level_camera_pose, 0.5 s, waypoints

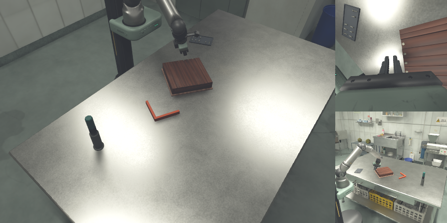R 104 852 1215, 22 91 34, 16 31 -94, 11. Base. Camera 933, 0 75 66, 100 0 0
R526713554522591534516531406011 B500500500

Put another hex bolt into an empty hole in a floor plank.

R539714570521581554453557433011
